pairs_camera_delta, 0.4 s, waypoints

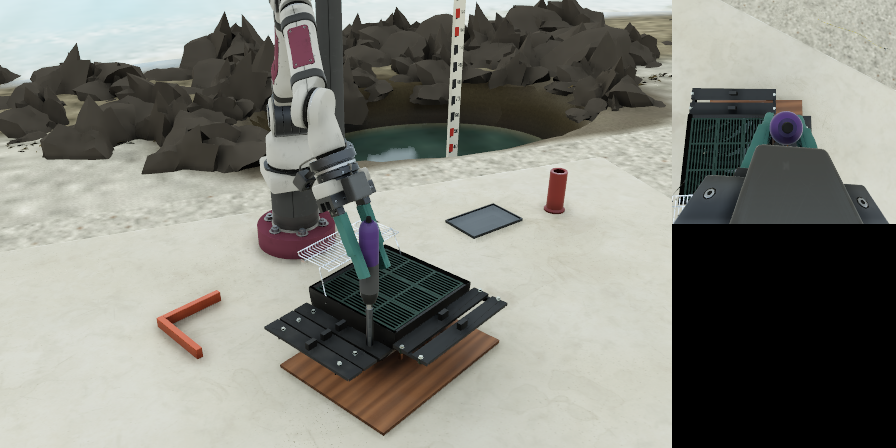R 53 60 1046, 35 93 6, -76 32 -56, 29. Camera 773, -3 -88 -47

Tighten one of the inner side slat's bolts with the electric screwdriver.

position x=+0 y=+4 z=+2 rotation rx=+0.1 ry=-0.2 rz=+0.1 grip=-29
